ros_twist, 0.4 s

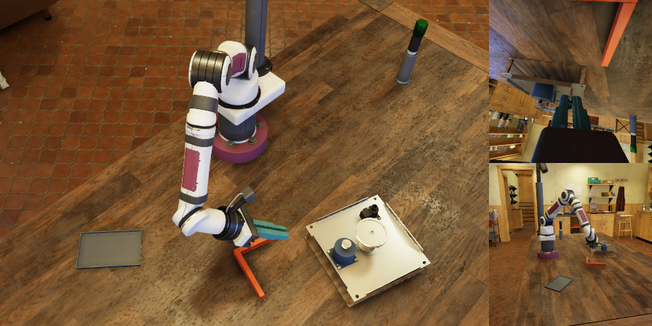R 329 -180 869, 39 70 -60, -91 41 -11, 6. Camera 673 -657 1880, -42 44 -79, 70 71 2

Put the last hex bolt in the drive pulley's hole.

twist: {linear: {x: 0.155, y: 0.161, z: 0.044}, angular: {x: 0.53, y: -0.15, z: -0.09}}
gripper: {position: 0.004}
